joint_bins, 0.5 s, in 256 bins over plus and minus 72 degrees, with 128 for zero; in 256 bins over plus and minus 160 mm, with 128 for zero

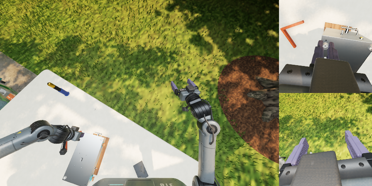R joints -15 7 9 129 -28 -45 22, 506 -248 1184, 89 15 -43, 17 -99 0, 94. L joints 29 85 -79 123 -47 -28 100, 215 399 986, 0 0 -100, -27 -96 0, 15. Torso joints 652. Base. Head 0 69. Camera 216 0 1759, 36 0 -93, 0 -100 0

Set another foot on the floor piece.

128 128 128 128 128 128 128 255 127 125 128 125 129 127 127 24 128 128 128 128 128 128
